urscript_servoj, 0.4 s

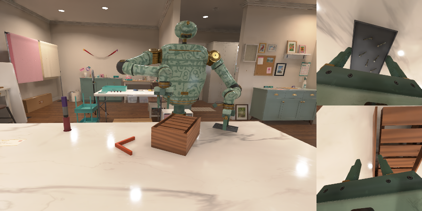R joints 71 48 -83 116 104 -105 -60, 399 -200 187, 0 0 -100, 34 94 0, 48. L joints 27 34 -43 100 77 -114 -48, 406 223 55, 0 0 -100, -80 60 0, 96. Torso joints 389. Base. Camera 1358 -336 417, -97 11 -23, 10 99 2
servoj([1.2353, 0.8392, -1.4467, 2.0189, 1.8194, -1.8372, -1.0437]) # right
rq_move(144) # right
servoj([0.4788, 0.5865, -0.7531, 1.7387, 1.3447, -1.9973, -0.8357]) # left
rq_move(33) # left
set_torso([0.389])
set_base([0.000, 0.000, 0.0000])

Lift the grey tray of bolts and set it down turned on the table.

servoj([1.2335, 0.8396, -1.4472, 2.0192, 1.8167, -1.8363, -1.0439]) # right
servoj([0.2636, 0.6619, -0.6934, 1.9486, 1.2708, -1.9885, -0.3115]) # left
rq_move(57) # left
set_base([0.000, 0.000, 0.0005])
